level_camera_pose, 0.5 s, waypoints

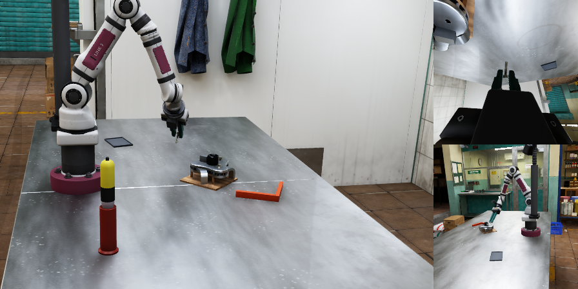R -112 501 1840, 4 71 70, -97 -14 19, 14. Camera 1391, 1 28 96, 100 -4 0
R472625710504571570403486519014

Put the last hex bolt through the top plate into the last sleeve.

R488628689508549587401495511000
